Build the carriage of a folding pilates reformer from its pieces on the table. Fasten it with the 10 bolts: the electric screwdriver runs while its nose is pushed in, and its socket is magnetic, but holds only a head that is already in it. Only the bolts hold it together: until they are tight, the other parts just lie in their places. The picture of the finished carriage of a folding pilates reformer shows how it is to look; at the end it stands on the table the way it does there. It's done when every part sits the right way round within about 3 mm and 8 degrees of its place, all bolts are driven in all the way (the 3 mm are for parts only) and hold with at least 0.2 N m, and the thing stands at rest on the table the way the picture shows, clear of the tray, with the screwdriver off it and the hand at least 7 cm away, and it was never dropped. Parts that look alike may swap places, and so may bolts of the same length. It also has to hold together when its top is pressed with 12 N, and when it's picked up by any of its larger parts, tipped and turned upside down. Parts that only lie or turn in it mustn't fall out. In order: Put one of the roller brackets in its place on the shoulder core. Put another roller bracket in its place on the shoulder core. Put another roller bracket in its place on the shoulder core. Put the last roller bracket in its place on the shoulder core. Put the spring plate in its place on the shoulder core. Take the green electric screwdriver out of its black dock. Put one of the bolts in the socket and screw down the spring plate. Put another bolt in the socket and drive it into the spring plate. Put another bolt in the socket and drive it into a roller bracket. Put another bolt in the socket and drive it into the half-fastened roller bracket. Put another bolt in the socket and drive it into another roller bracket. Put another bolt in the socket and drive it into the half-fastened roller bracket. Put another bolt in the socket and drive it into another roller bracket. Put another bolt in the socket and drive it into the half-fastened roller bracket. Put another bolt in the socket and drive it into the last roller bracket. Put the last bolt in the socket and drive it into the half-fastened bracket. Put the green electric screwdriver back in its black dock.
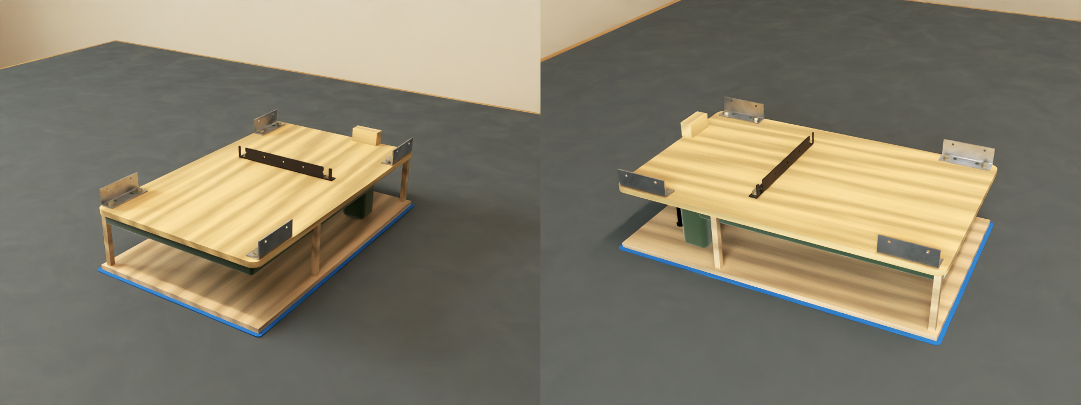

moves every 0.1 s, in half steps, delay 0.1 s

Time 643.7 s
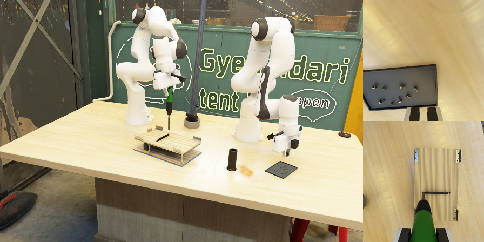C520 R490609637519597488446500416030e454522753 L635669590506600493577500563009e615524645

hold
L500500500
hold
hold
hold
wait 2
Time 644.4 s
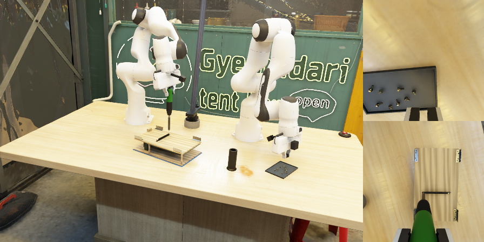C520 R490609637519597488446500416030e454522753 L635671591507599492577500563009e615525643

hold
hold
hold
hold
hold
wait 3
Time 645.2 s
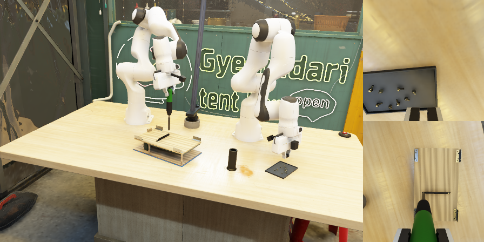C520 R490609637519597488446500416030e454522753 L635671591507599492577500563009e615525643

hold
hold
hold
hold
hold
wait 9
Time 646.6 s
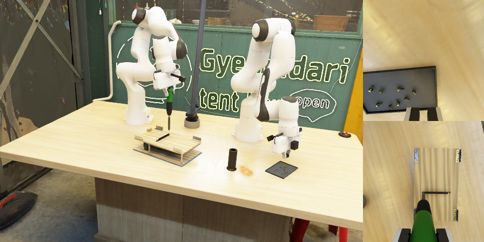C520 R490609637519597488446500416030e454522753 L635671591507599492577500563009e615525643

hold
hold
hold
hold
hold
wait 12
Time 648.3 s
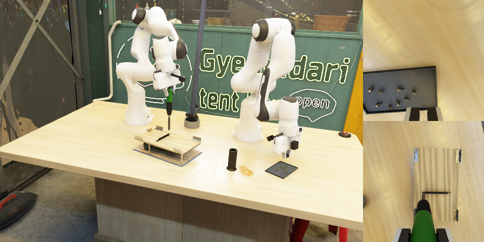C520 R490609637519597488446500416030e454522753 L635671591507599492577500563009e615525643

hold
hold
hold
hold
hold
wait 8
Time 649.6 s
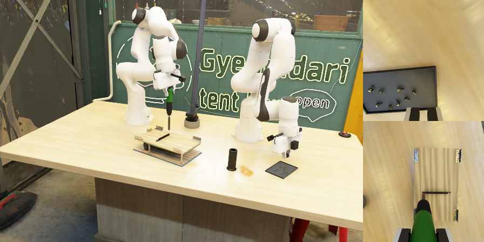C520 R490609637519597488446500416030e454522753 L635671591507599492577500563009e615525643

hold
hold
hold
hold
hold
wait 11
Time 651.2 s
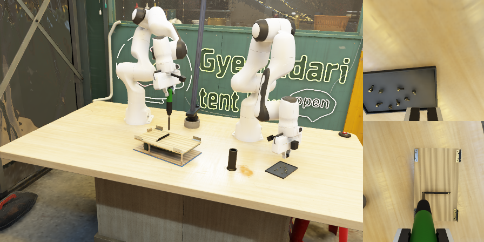C520 R490609637519597488446500416030e454522753 L635671591507599492577500563009e615525643

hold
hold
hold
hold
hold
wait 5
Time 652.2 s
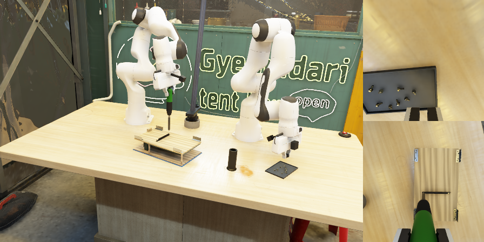C520 R490609637519597488446500416030e454522753 L635671591507599492577500563009e615525643

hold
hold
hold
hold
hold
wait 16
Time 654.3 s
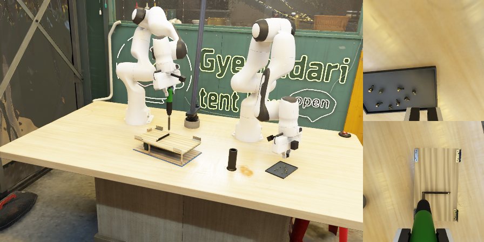C520 R490609637519597488446500416030e454522753 L635671591507599492577500563009e615525643

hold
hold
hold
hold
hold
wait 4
